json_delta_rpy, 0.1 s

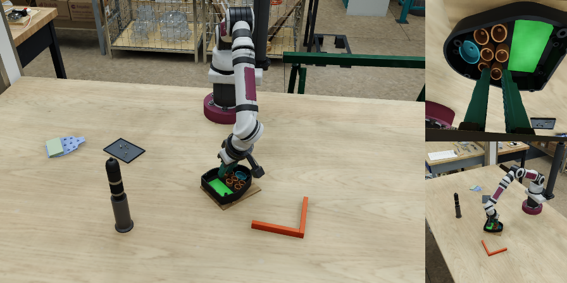R 382 37 44, -38 -25 -89, 64 -76 -6, 16. Camera 1242 121 795, -79 -11 -60, -14 99 0

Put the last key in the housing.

{"arm": {"position": {"x": -0.7, "y": -0.4, "z": -0.5}, "rotation": {"roll": 1.5, "pitch": -1.8, "yaw": 0.0}, "grip": 0.00}}
